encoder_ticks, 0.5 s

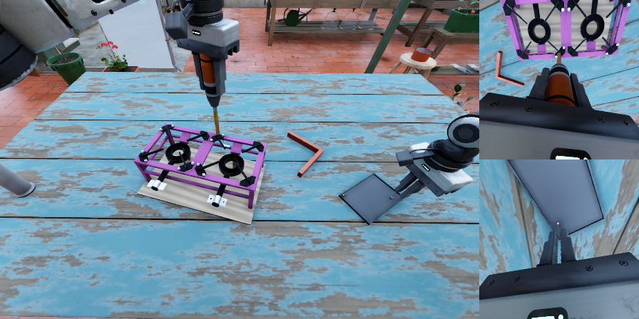R joints 17 70 -23 102 70 -89 95, 377 -423 40, -1 0 -100, 97 25 -1, 7. L joints 98 16 -81 72 94 -103 25, 509 58 257, 0 0 -100, 54 84 0, 34. Torso joints 366. Base. Head 0 50. Camera 117 0 475, 64 0 -77, 0 -100 0
2238,2842,1788,3210,2846,1031,3125,7,3158,2227,1125,2862,3113,879,2327,34,366,0,0,2048,2047,2616

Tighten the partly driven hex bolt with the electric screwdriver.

2238,2841,1788,3209,2846,1032,3125,9,3154,2198,1123,2829,3105,886,2321,24,367,0,0,2048,2047,2616
